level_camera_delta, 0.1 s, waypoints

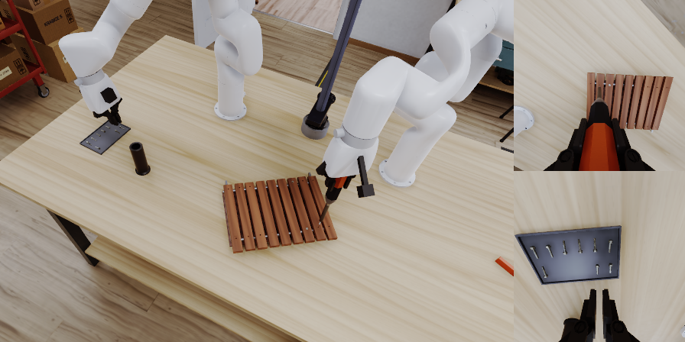R -426 809 853, 20 98 -8, 53 -4 85, 8. L 243 621 483, 1 100 1, -97 1 -23, 31. Camera 887, 6 78 62, 100 -8 0

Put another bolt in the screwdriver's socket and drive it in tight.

R498518499500500501502 L500498500500500500469
